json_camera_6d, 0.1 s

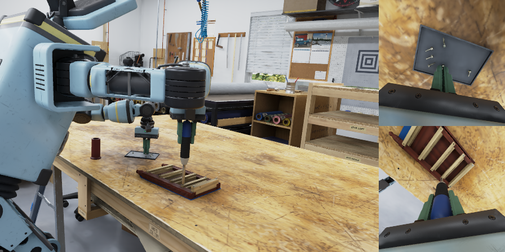R -12 48 1083, -6 98 18, 97 2 23, 32. L -211 125 1557, -6 98 20, -100 -7 3, 2. Base. Camera 447, 6 -98 -19
{"right": {"position": [-0.012, 0.048, 1.083], "rotation": [-0.221, -0.192, 0.956, 0.973, 0.019, 0.229], "gripper": 0.032}, "left": {"position": [-0.211, 0.125, 1.557], "rotation": [-0.045, 0.194, -0.980, -0.997, -0.072, 0.032], "gripper": 0.002}, "base": [0.000, 0.000, 0.000]}

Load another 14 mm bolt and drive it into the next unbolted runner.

{"right": {"position": [-0.011, 0.051, 1.083], "rotation": [-0.221, -0.195, 0.956, 0.973, 0.024, 0.230], "gripper": 0.000}, "left": {"position": [-0.210, 0.125, 1.557], "rotation": [-0.044, 0.195, -0.980, -0.997, -0.071, 0.031], "gripper": 0.004}, "base": [0.000, 0.000, 0.000]}
